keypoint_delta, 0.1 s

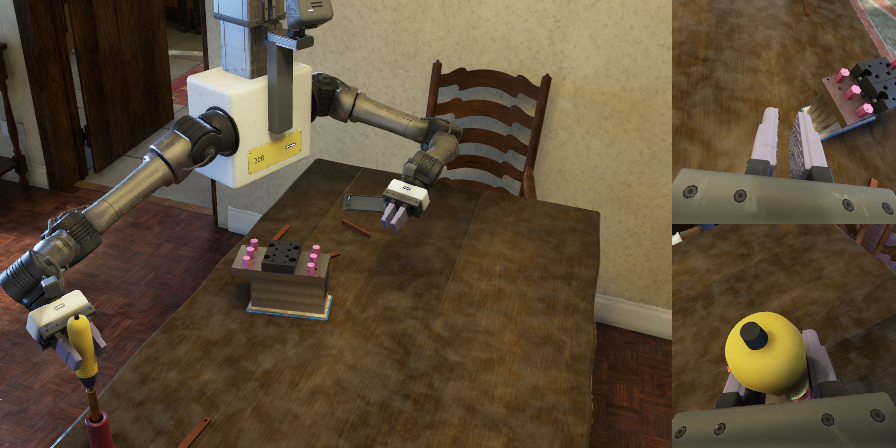R -390 789 878, 68 48 -56, -64 0 -77, 35. L 161 813 1387, -50 48 -72, -82 0 57, 15. Base. Camera 1046, 2 51 86, 100 -4 0

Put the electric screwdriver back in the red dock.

R500509500490500488510500512 L500500500
